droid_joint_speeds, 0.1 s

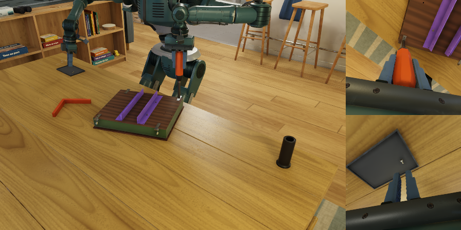R joints 58 82 -83 117 -115 65 -120, 375 -387 59, 17 -5 -98, 33 95 0, 11. L joints 132 88 -129 140 -87 91 -101, 280 318 207, 0 0 -100, 47 -88 0, 30. Torso joints 385. Base. Camera 1159 1033 661, -65 -55 -52, -65 76 0

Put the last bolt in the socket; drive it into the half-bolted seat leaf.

[0.00, 0.00, 0.00, 0.00, 0.00, 0.00, 0.00, 0.90, 0.00, 0.00, 0.00, 0.00, 0.00, 0.00, 0.00, 0.99, 0.000, 0.000, 0.000, 0.00]
